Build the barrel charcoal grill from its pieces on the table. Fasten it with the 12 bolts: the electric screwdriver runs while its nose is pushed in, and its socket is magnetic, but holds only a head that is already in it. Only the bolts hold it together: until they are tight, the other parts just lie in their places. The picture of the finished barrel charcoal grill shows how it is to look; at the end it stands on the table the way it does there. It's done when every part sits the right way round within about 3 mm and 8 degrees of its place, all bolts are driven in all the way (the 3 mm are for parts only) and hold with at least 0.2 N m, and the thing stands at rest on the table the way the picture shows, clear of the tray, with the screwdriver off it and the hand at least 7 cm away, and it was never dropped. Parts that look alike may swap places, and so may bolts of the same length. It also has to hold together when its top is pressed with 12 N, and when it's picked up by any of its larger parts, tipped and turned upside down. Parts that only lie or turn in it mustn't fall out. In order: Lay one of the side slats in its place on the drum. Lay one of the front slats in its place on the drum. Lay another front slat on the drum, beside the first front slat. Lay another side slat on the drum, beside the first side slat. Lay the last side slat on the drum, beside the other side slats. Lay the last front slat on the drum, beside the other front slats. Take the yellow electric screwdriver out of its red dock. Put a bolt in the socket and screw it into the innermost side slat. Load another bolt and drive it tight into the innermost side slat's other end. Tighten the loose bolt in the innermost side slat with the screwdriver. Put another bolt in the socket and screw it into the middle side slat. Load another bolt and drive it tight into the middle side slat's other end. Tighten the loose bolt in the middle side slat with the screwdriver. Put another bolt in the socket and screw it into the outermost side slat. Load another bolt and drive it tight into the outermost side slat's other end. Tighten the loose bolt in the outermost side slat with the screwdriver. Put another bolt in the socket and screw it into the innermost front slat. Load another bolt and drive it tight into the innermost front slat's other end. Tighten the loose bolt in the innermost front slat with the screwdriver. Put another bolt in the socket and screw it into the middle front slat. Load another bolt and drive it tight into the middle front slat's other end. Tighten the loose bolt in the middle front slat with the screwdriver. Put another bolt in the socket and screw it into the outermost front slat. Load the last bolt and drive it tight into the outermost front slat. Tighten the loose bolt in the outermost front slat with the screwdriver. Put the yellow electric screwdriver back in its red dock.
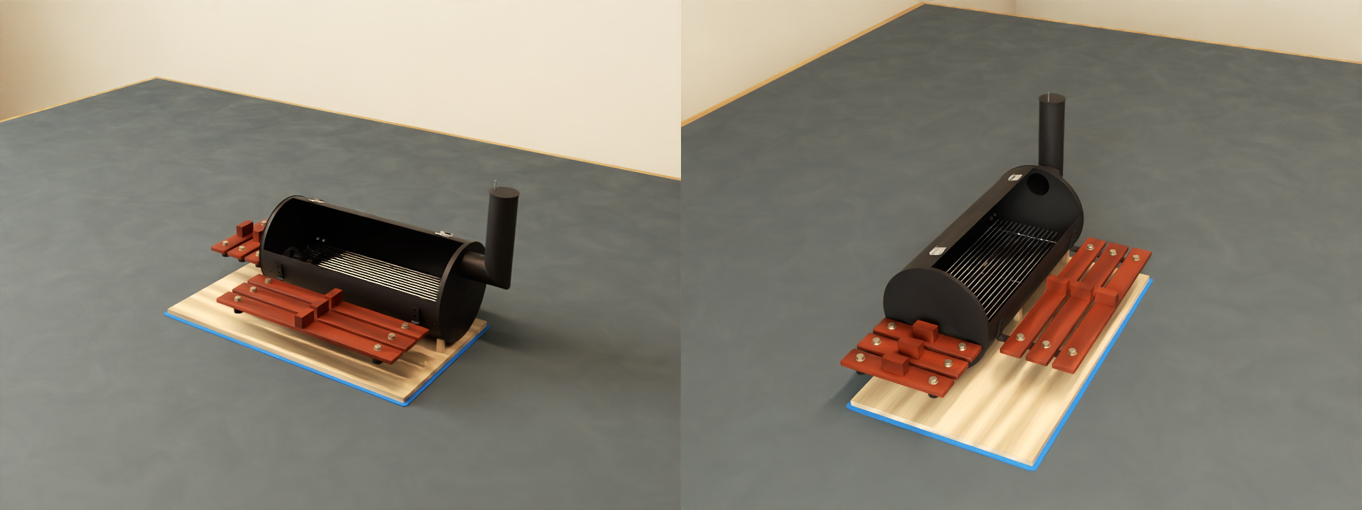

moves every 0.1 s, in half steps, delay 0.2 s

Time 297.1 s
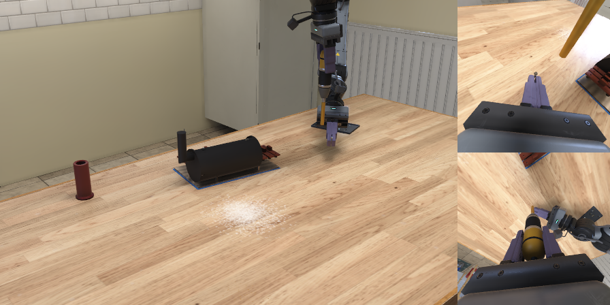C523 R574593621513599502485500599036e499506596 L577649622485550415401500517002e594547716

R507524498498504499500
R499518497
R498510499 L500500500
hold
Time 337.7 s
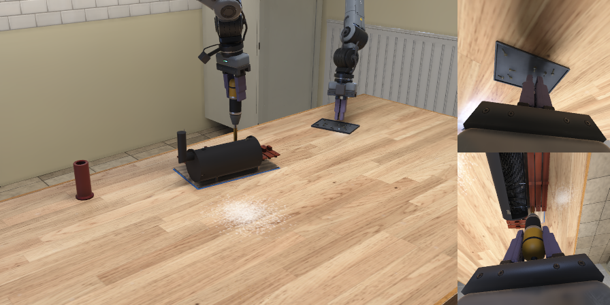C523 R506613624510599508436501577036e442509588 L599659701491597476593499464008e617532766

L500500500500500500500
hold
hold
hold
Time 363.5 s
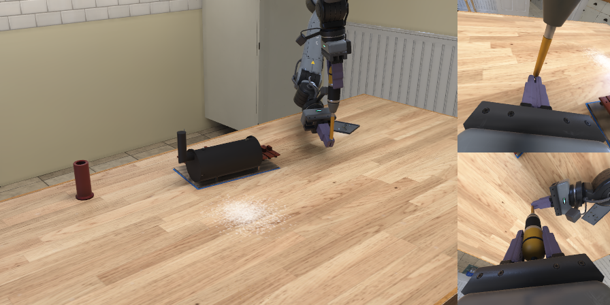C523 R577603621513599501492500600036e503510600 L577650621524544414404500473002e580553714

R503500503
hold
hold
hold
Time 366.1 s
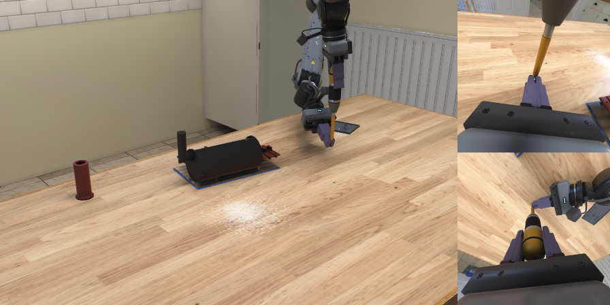C523 R578604621513599500492501600036e504510600 L577650621524544414404500473002e580553714

R496500499
R497500497
R500500496
R503500497
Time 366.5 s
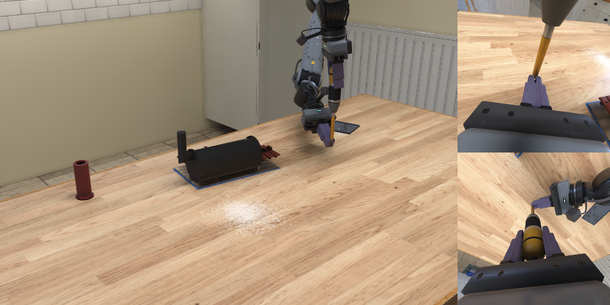C523 R577604621514599501492501600036e503511600 L577650621524544414404500473002e580553714

hold
R504498501
hold
hold
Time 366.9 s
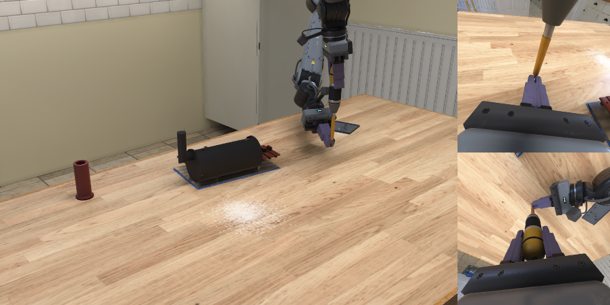C523 R578603621513599501492501600036e504510600 L577650621524544414404500473002e580553714

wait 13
R500496500
hold
R498496499
hold
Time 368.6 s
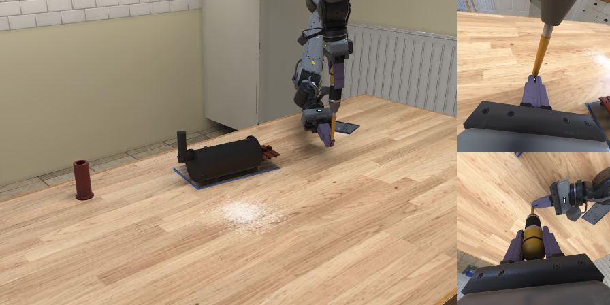C523 R578603621513599500492501600036e504510600 L577650621524544413404500473002e580553714

R499498497
R501500498
hold
R502500501
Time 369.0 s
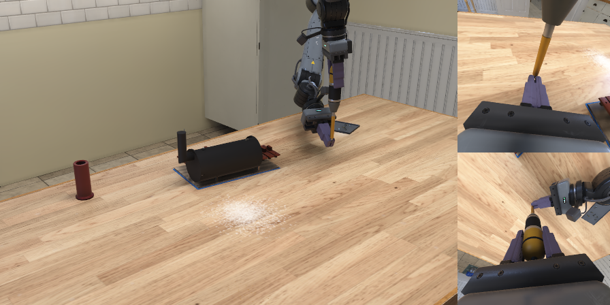C523 R578603621513599500492501600036e503510600 L577650621524544413404500473002e580553714

R504500501
R501500503
R499498504
R496496500
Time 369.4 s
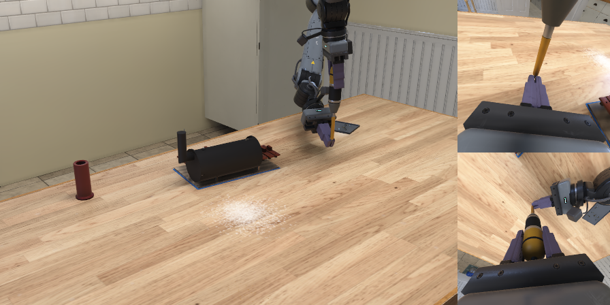C523 R578604621513599500492501600036e504511601 L577650621524544413404500473002e580553714

R496496499
R499498497
R503498497
hold
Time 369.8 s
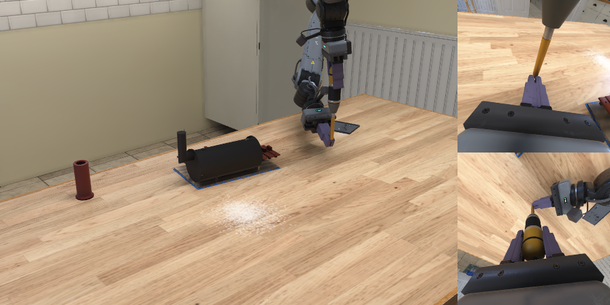C523 R577604621514599500492501600036e503511600 L577650621524544413404500473002e580553714

R504496501
hold
hold
hold
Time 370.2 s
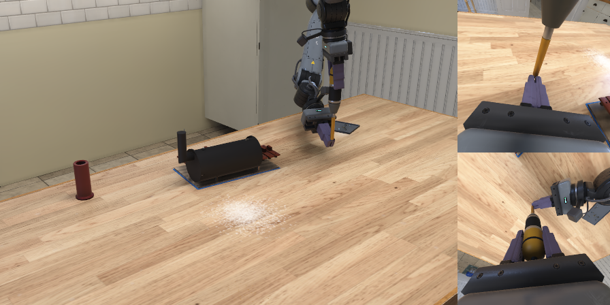C523 R578604621513599500492501600036e504511601 L577650621524544413404500473002e580553714

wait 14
R502496501
R502476501
R502454501
R499464497
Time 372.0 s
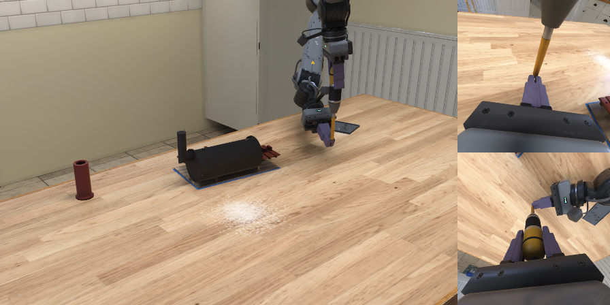C523 R578602622513599500492501600036e504510600 L577650621524544413404500473002e580553714

R498492499 L501500498
R497508501
R500508500
R500504500
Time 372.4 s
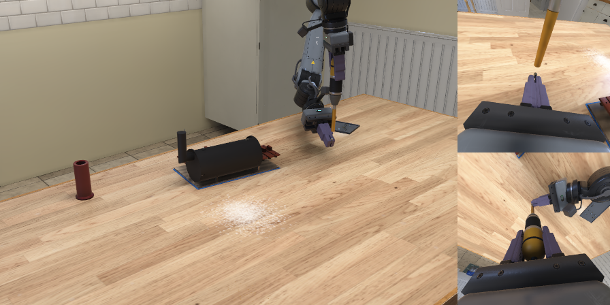C523 R578599621513599501492501600036e503509599 L577650621524544413404500473002e580553714

R500500500
hold
hold
hold
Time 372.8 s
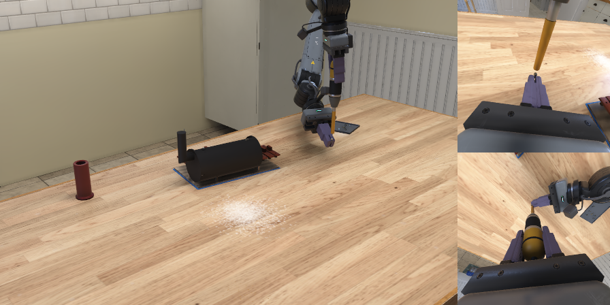C523 R578600621513599500492501600036e503509599 L577650621524544413404500473002e580553714

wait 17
R500502500
R500508500
R498510499
R500508500
R501506498 L500498500
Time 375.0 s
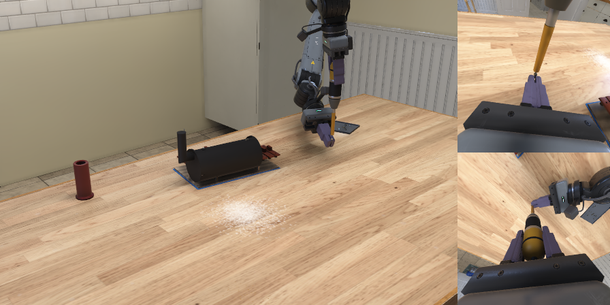C523 R578601621513599500492501600036e503510600 L577650621524544413404500473002e580553714

R501504498
R500502500e504494501
R500500500
R503500499
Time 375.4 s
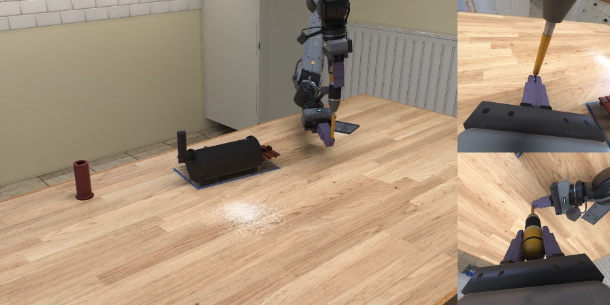C523 R578603621513599501492501600036e503510600 L577649621524544413404500473002e580553714

hold
R502498501
R499498502
R497498501
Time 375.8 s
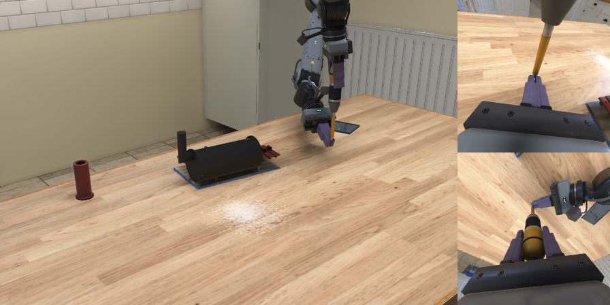C523 R578603621513599500492501600036e504510600 L577650621524544413404500473002e579553714

R496498499
R498498495
R501498496
R503498497
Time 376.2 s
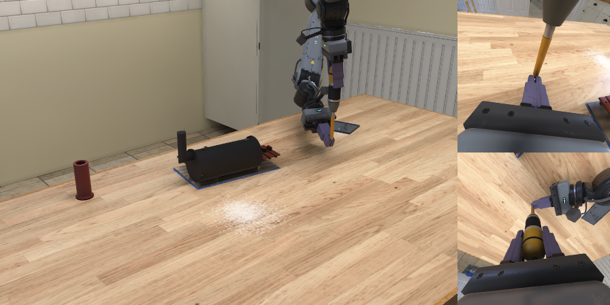C523 R577603621513599501492501600036e503510600 L577650621524544413404500473002e579553714

R506498502
hold
hold
hold
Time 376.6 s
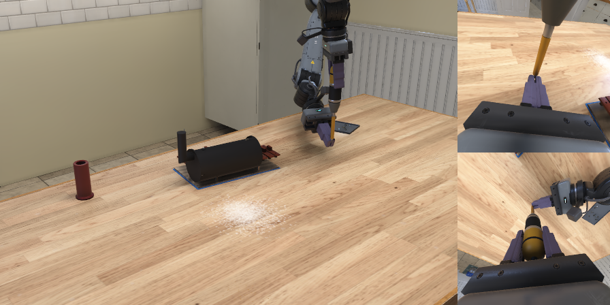C523 R578603621513599500492501600036e504510601 L577650621524544414404500473002e579553714

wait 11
R502496501
R500494500
R498496499
hold
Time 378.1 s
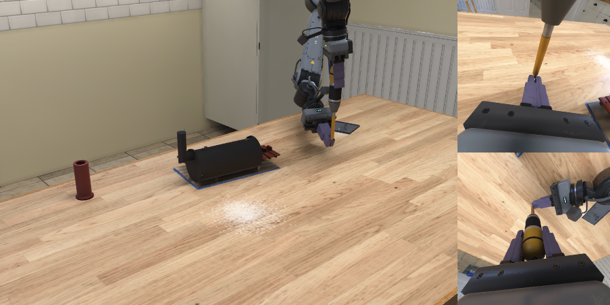C523 R578603622513599501492501600036e504510600 L577649621524544413404500473002e579553714

R498500499
hold
R501502498
hold
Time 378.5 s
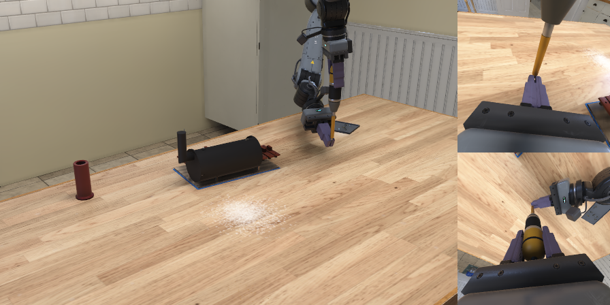C523 R578603621513599500492501600036e503510600 L577649621524544413404500473002e579553714

R502500501
hold
R499500502
R497500501
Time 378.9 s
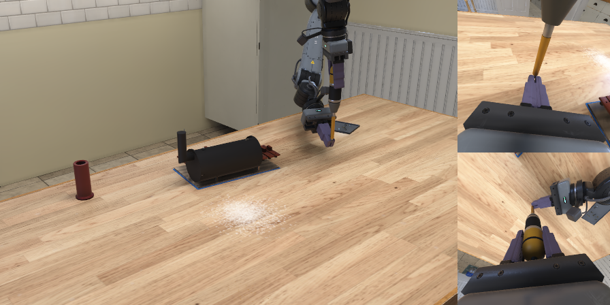C523 R578603621513599500492501600036e504510600 L577650621524544414404500473002e579553714

R496500500
R497500497
R501500496
R504500495
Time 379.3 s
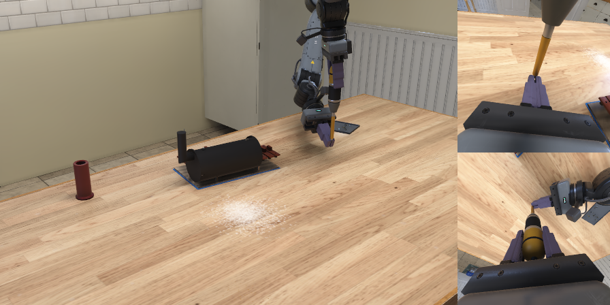C523 R577603621514599500492501600036e503510600 L577650621524544414404500473002e579553714

R504498500
R504498501
R503498503
hold
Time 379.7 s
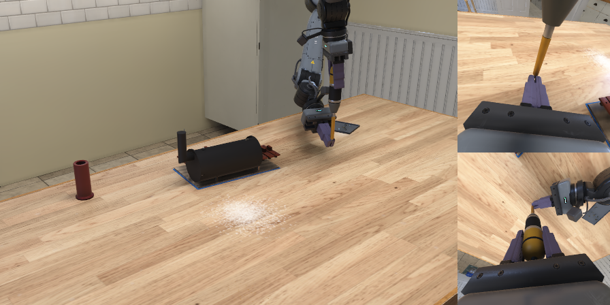C523 R578604621513599500492501600036e504510601 L577649621524544413404500473002e579553714

hold
hold
hold
hold
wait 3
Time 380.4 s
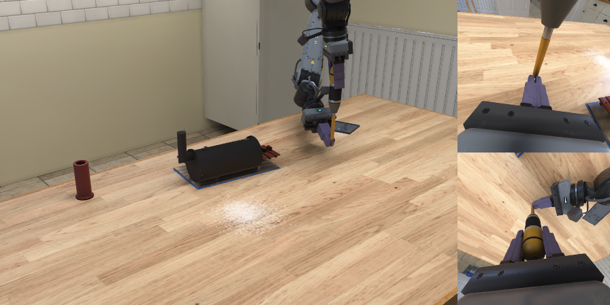C523 R578604621513599500492501600036e504510601 L577649621524544413404500473002e579553714

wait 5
R502494501
R500494500
R498494499
R498496499
hold
R500500500
R500502500
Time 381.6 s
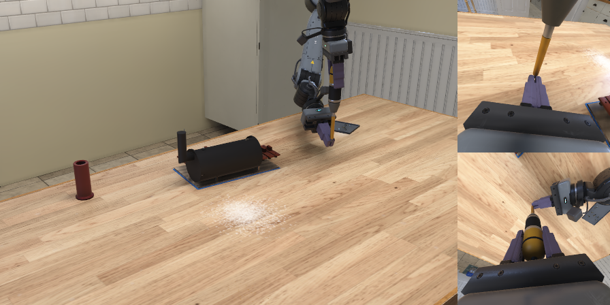C523 R578603621513599500492501600036e503510600 L577650621524544413404500473002e579553714

R500502500
R502502501
hold
R497500503
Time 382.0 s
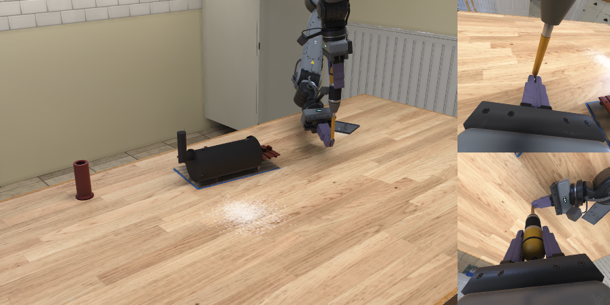C523 R578604621513599501492501600036e504510601 L577650621524544414404500473002e579553714

R496500500
R494502498
R500502496
R501502496
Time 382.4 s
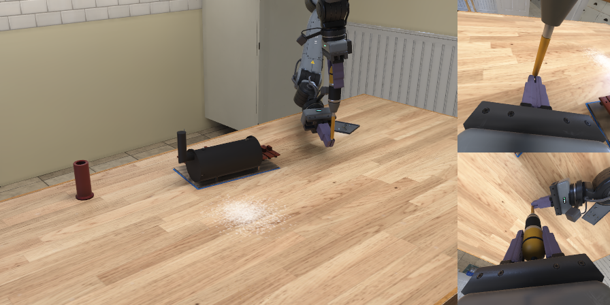C523 R577603621514599500492501600036e503510600 L577650621524544414404500473002e579553714

R503500497
R504500500
hold
hold
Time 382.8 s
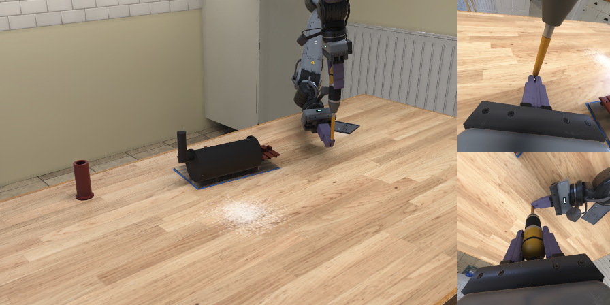C523 R578604621513599501492500600036e504510601 L577650621524544414404500473002e579553714

hold
hold
L500498500
hold
hold
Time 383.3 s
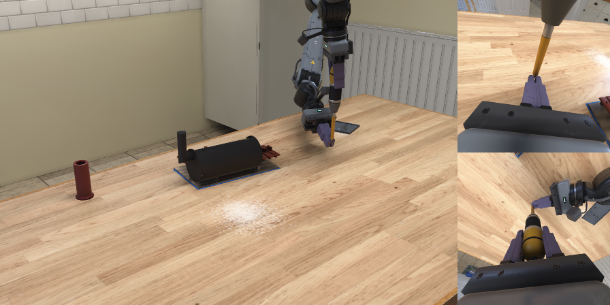C523 R578604621513599501492500600036e504510601 L577650621524544414404500473002e579553714

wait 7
R502500501
R500498500
R500496500
R498496499
R498496499
R500498500
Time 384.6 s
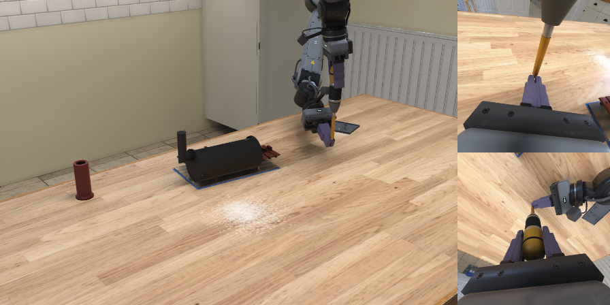C523 R578603621513599500492501600036e503510600 L577650621524544413404500473002e579553714

R500500500
hold
R502500501
hold
R502500501
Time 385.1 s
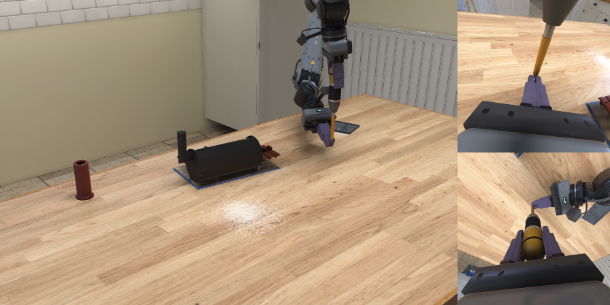C523 R578603621513599500492501600036e503510600 L577650621524544414404500473002e579553714

R499500502
R497500501
R496500499
R500500496
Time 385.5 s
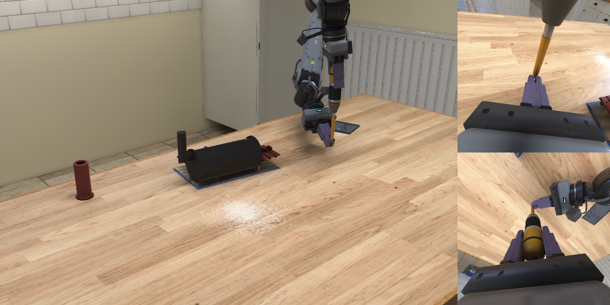C523 R578603622513599500492501600036e503510600 L577650621524544414404500473002e579553714

R502500494
R505500498
R504500501
R503498503
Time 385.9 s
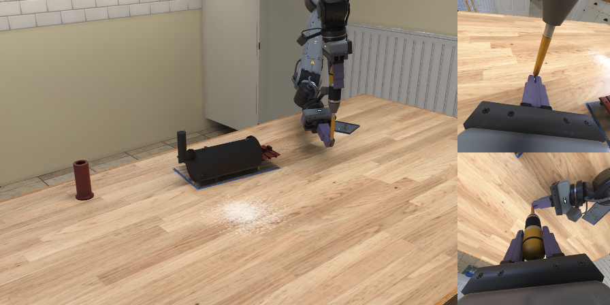C523 R578604621513599500492501600036e503510601 L577649621524544413404500473002e579553714

hold
hold
hold
hold
hold
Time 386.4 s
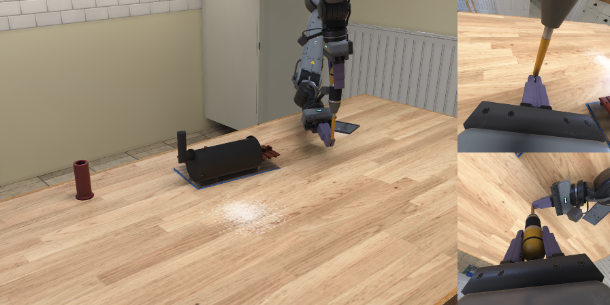C523 R578604621513599500492501600036e504510601 L577650621524544413404500473002e579553714

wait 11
R502496501
R502478501
R502454501
R500462500
R498490499 L501500498
R497508501
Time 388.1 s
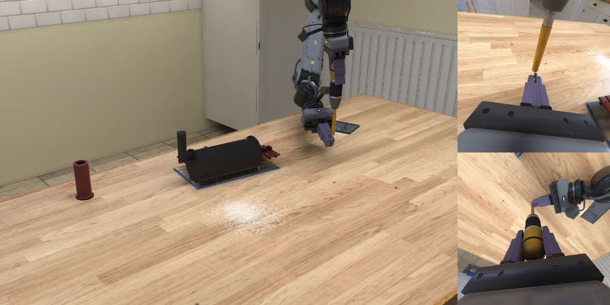C523 R578598621514599500492501600036e503508599 L577650621524544413404500473002e579553714

R500510500
hold
R500500500
hold
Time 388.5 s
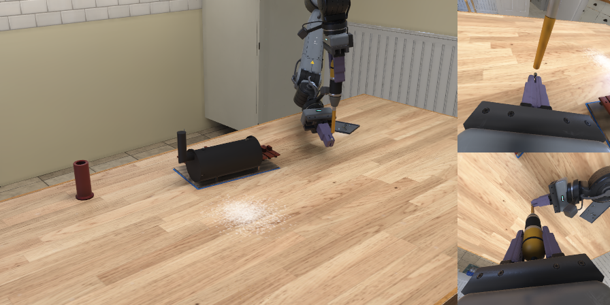C523 R578600621513599500492501600036e503509600 L577650621524544413404500473002e579553714

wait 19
R500500500
R498504499
R497510501
R498510499
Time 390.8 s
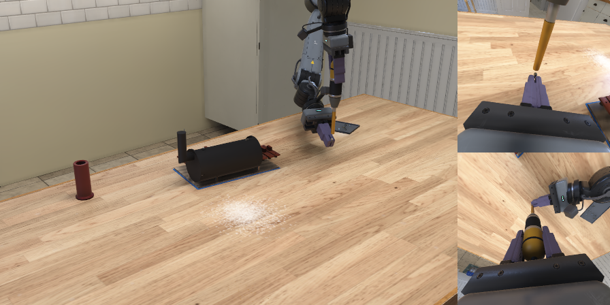C523 R578600621513599500492501600036e503509600 L577650621524544413404500473002e579553714

R500506500
R501504498
R500504500
R500502500
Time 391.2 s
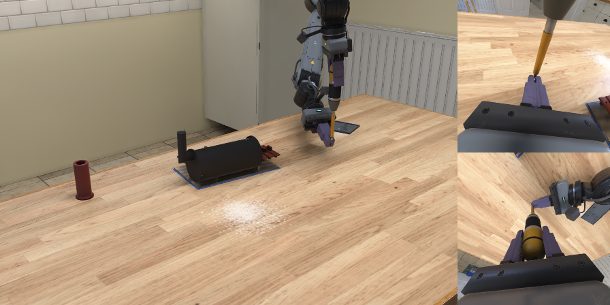C523 R578602621513599500492501600036e503510600 L577650621524544413404500473002e579553714

hold
R503500499
hold
R499498502
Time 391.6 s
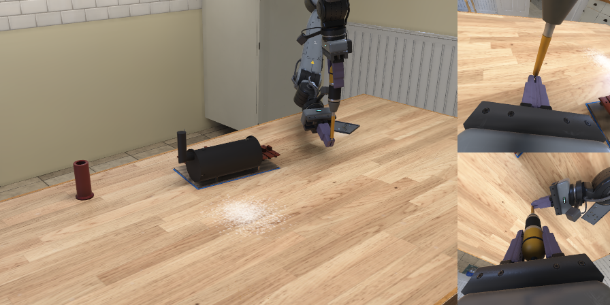C523 R578603621513599500492501600036e503511600 L577650621524544413404500473002e579553714

hold
R496498499
R497496497
R501496496
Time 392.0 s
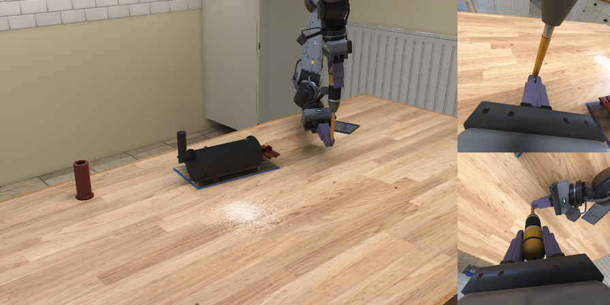C523 R577603622513599500492501600036e503511600 L577650621524544413404500473002e579553714

R504498495
R504498500
R503498503
hold
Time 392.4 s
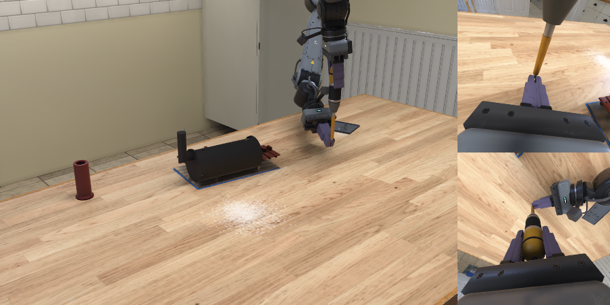C523 R578603621513599501492501600036e503511600 L577650621524544413404500473002e579553714

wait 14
R500496500
R500494500
hold
R498498499
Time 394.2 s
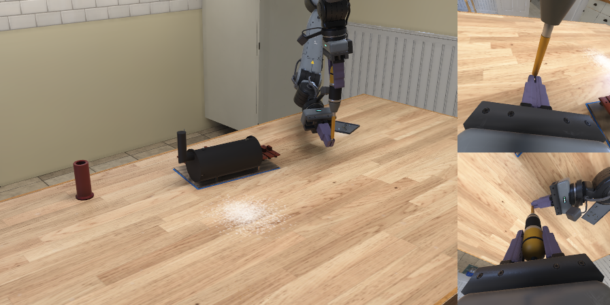C523 R578603621513599500492501600036e503511601 L577650621524544413404500473002e579553714

Re501494496
R498500499
hold
R501500498
